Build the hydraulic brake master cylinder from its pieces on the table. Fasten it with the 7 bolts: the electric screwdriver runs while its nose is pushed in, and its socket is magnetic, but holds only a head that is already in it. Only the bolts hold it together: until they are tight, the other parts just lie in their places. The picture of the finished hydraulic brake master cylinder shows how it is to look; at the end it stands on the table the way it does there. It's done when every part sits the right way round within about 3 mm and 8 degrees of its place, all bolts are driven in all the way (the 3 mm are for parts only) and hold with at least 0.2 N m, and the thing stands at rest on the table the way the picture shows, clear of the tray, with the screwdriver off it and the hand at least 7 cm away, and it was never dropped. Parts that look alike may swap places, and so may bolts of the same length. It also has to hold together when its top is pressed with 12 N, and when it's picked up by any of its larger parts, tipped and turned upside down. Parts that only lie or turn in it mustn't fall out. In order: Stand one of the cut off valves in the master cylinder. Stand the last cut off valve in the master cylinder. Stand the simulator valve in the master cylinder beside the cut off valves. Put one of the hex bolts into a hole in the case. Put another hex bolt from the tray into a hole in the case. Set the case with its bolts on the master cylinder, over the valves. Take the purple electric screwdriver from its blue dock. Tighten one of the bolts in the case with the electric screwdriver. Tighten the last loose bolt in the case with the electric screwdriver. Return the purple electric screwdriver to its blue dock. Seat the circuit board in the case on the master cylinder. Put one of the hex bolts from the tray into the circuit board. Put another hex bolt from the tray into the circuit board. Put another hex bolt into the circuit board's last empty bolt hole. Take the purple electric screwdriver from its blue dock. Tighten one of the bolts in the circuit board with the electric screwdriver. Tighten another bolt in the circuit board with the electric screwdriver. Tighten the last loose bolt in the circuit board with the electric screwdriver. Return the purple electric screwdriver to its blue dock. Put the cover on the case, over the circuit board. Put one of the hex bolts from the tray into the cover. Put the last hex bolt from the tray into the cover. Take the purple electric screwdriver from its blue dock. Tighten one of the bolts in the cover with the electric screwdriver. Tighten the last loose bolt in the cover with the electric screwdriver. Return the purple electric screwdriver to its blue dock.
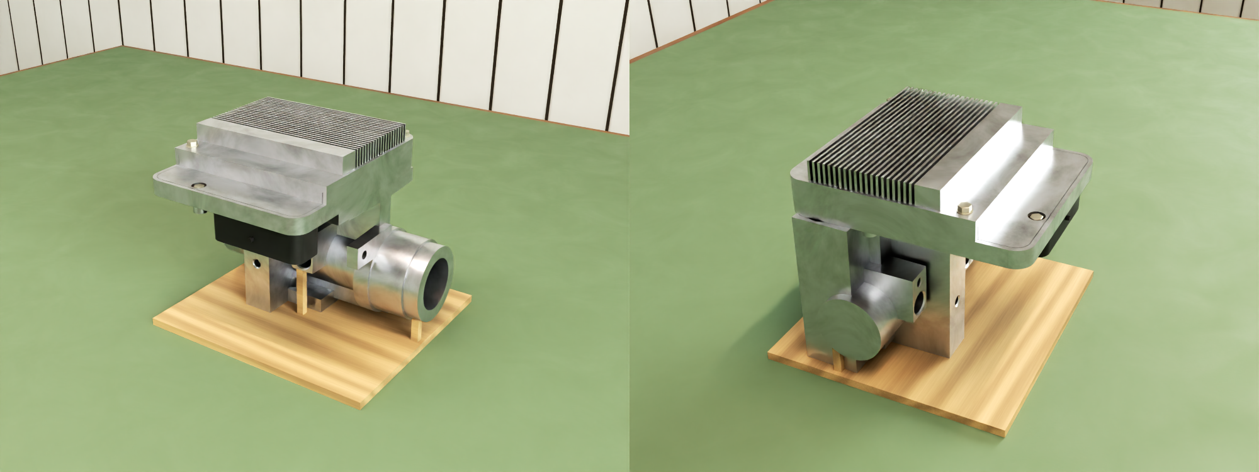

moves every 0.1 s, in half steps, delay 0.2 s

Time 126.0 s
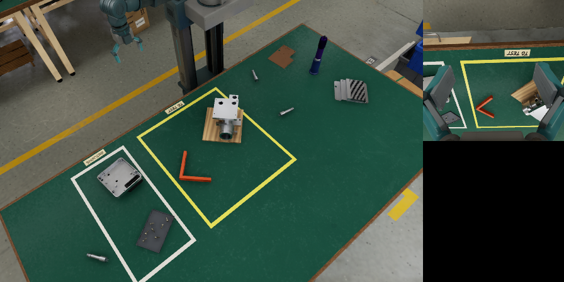C557 R403723504499600501578500563096e417674524

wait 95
R500498500
R500486500
R500468500
R500448500e500448500
R500438500e500436500
R500436500e500432500
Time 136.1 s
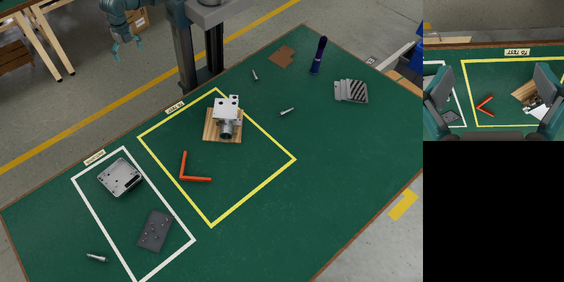C557 R403721504499600501578500563096e416672524

R500450500
R500468500
hold
hold
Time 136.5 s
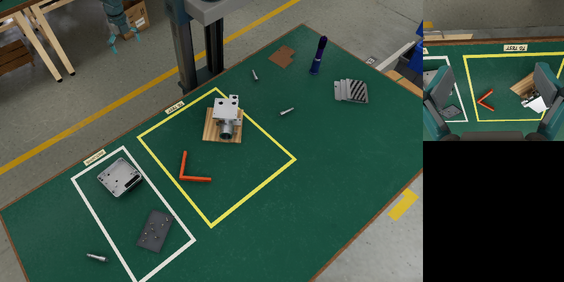C557 R403710504499600501578500563096e416663523

hold
R500498500
hold
hold
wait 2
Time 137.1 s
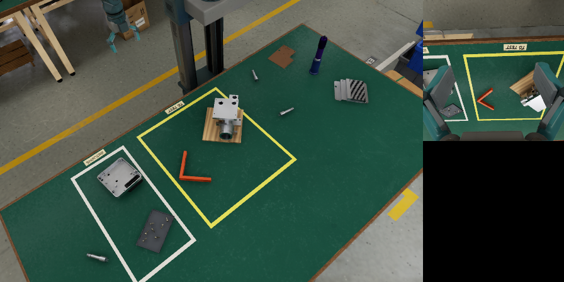C557 R403709504499600501578500563096e416661523

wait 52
R502500500
R512506498500498500500
R526512495500494500500
R553524490500486500500
R580534482500478502500
R604544478500472502500
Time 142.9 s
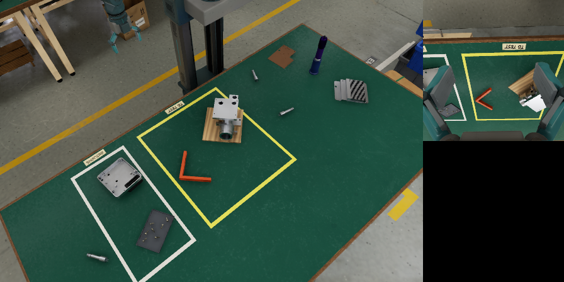C557 R405710504499600501577500563096e418661523

R617550475500470502500
R626552477500468500500
R631552481500468500460
R633554480500468500460
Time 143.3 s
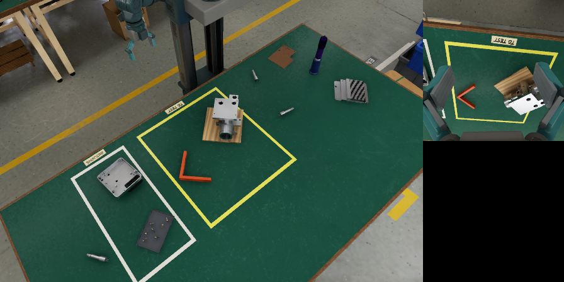C557 R419716500498600501568501573096e431667521

R631556481500468500460
R628554479500468500460
R626554477500468500463
R626552479500468500500
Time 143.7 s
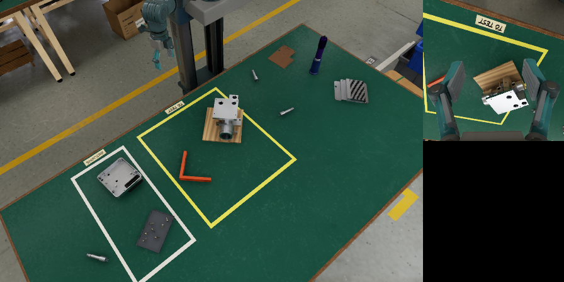C557 R443726496497600501552501586065e449675519

R624554480498468500500
R624554478500468500500
R623554474500468500500
R627552473500468500500
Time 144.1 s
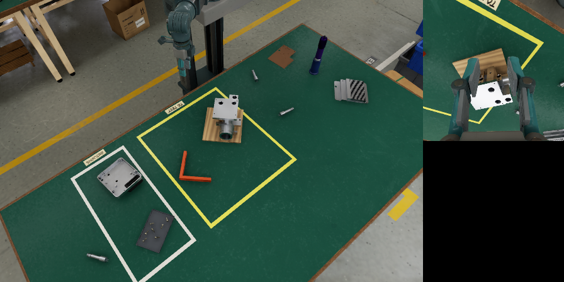C557 R463734492496600500536501593036e467682517

R629550473500468500500
R630550477500468500500
R628552475500468500500
R626556477500468500500
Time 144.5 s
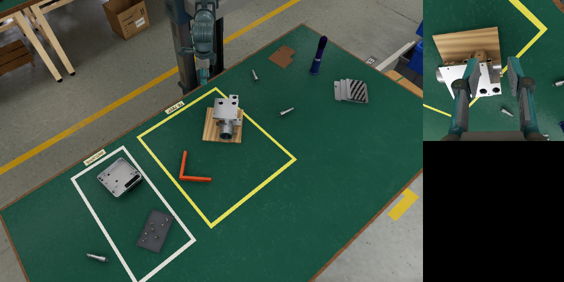C557 R483743488495600500518501598036e484689513

R626556477498468500500
R624556480498468500500
R624554478500468500500
R622554478500468502500
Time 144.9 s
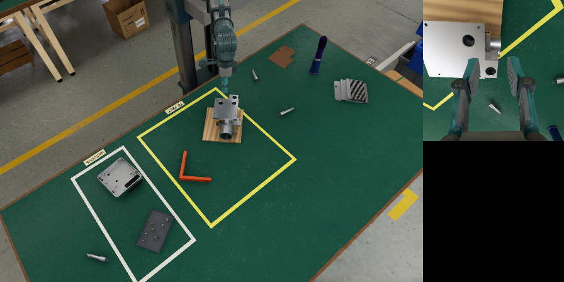C557 R501751484495600499503501600036e501697509

R624552476500468502500
R622554478500468500500
R622556478500468500500
R624558478500468500500
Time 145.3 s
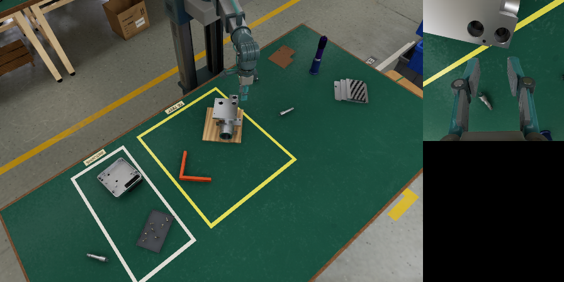C557 R524761480493600498482501598036e519704505

R624556476500468500500
R620554477500470500500
R608552481500472500500
R587542485500478500500
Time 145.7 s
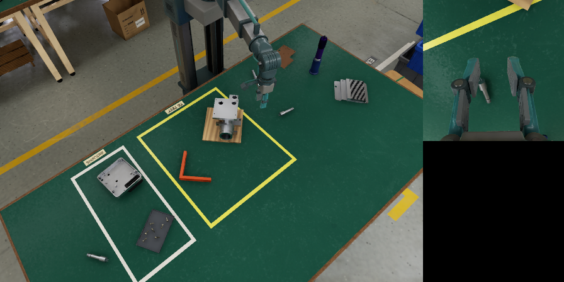C557 R544770476493600497465500594036e536712501

R561532490500484500500
R536516495
hold
hold
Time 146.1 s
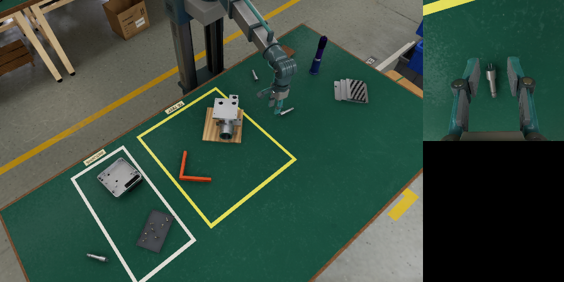C557 R557776473493600496455500589036e550718498

hold
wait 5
R500500500500498500500
hold
hold
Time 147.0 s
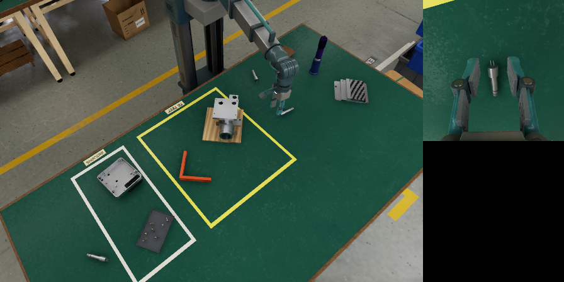C557 R559777473493600496453500588036e552719497

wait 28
R500504500500500500497
R506512501
R513526504500498500490
R526542509500496500500
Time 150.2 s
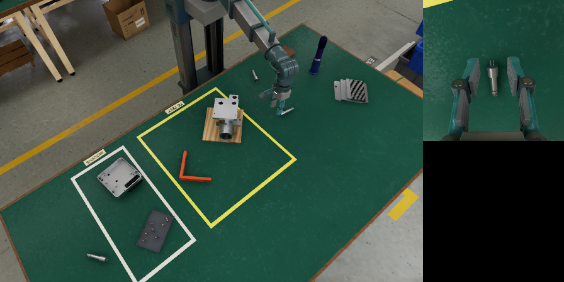C557 R559777473493600496452500588036e552719497

R531556512500494500500
R529556511
R520550506502496498500
R509542504
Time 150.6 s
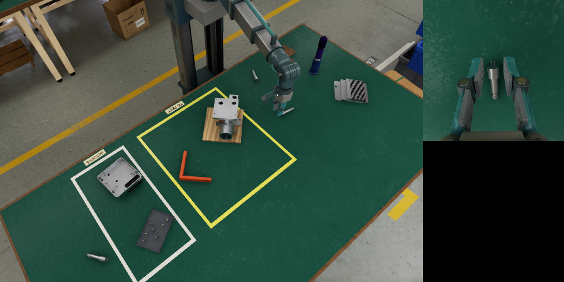C557 R562783474493600496451500587026e554724498

R502532502502500498505
R498522500500500500500
hold
hold
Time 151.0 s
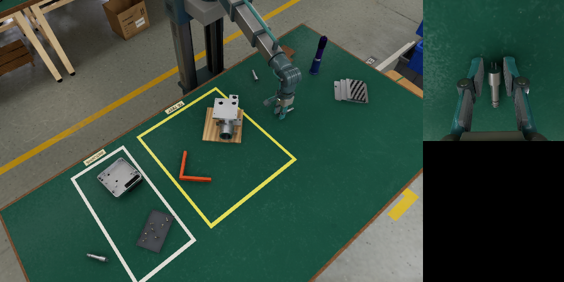C557 R564790475494600497450500586026e556730499

R500500500500500500497
hold
hold
R500500500500500500507
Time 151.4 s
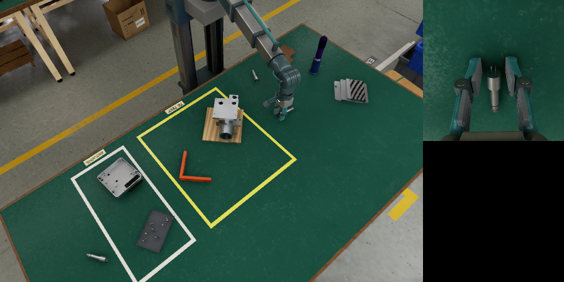C557 R564792475494600496450500586031e556731499

hold
hold
hold
hold
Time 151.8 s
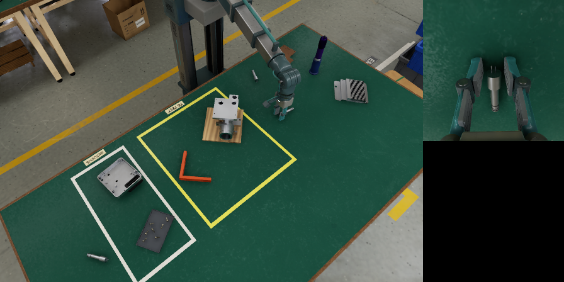C557 R564792475494600496450500586028e556731499

hold
hold
hold
R500500500500500500472
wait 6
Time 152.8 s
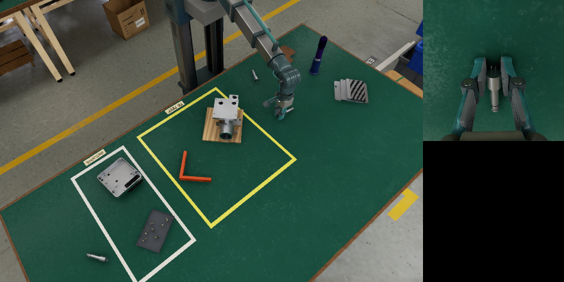C557 R564792475494600496450500586019e556731499

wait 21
R500496500
R500484500
R500466500
R498442500498498500500
R492424502493496504500
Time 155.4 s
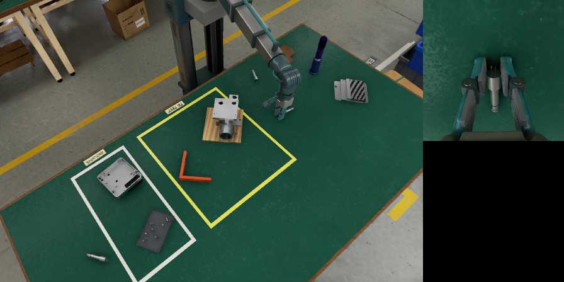C557 R564792475494600496450500586018e556731499

R476424501484492511500
R459434500475488519500
R447446498468484525500
R442452497464482525500
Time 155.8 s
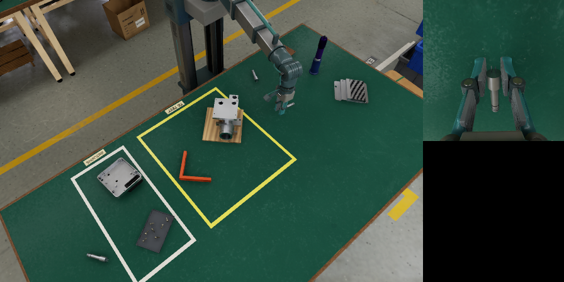C557 R564782475493600494449502586018e556722501

R442454495462480526500
R444454495462480526500
R446456494463480528500
R448456496463482528500
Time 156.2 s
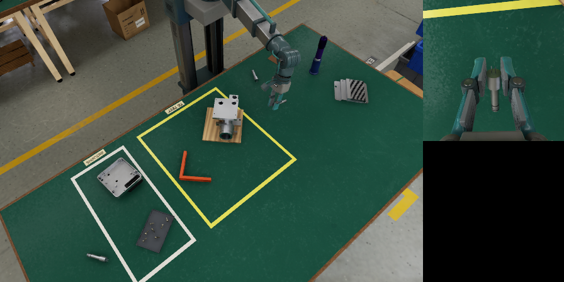C557 R554772475481595474439509579018e553717511

R449456498463482528500
R449454500462482526500
R449452498464480525500
R449452498464480525500
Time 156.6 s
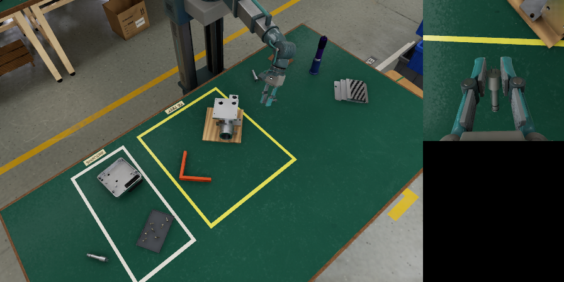C557 R546765474471583453430515569018e550716522

R448452496464482525500
R449452498466484525500
R447452498466484525500
R447452498464482525500
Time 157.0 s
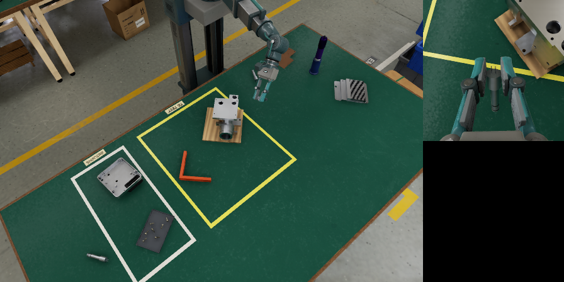C557 R537758474466567434420517558018e544717532

R445454499464480525500
R447456500462480526500
R447456500463482528500
R447456500463482528500
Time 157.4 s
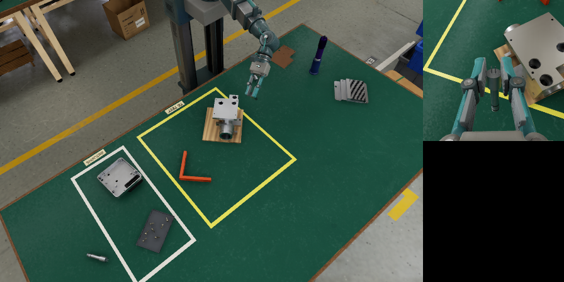C557 R530751474465551421414516549018e537720541

R449458502465482527500
R449462502464480525500
R450476504464480525500
R452490503464482525500
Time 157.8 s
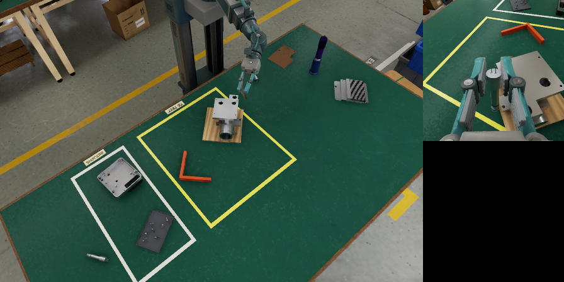C557 R521744474468528410407511536018e528724547

R466510503473486520500
R480522500484490513500
R494520499
hold
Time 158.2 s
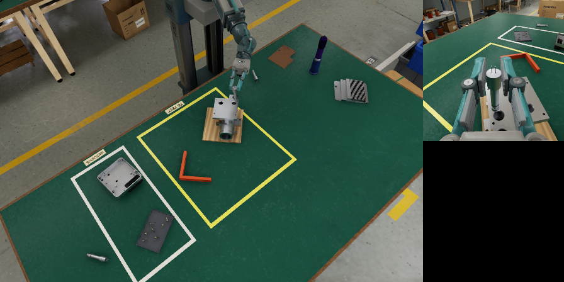C557 R512741475476503403403502524018e518732551

R500504500
hold
hold
R500500500
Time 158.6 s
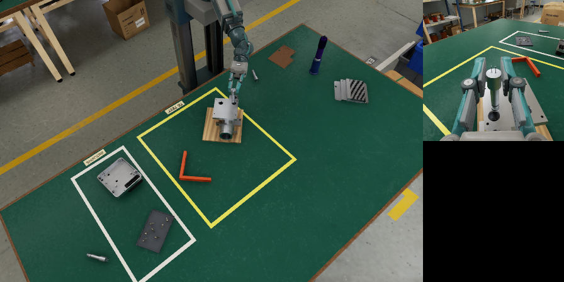C557 R511744474478500402402500522018e516735551

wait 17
R500500500498500500500
hold
hold
hold
hold
hold
